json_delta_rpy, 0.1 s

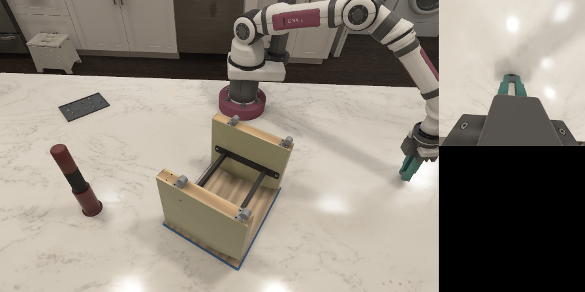R 317 456 20, 0 17 -99, -100 4 0, 12. Camera 796 -96 610, -69 2 -72, -1 100 4

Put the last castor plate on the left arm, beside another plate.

{"arm": {"position": {"x": 1.0, "y": -2.0, "z": 6.0}, "grip": 0.00}}
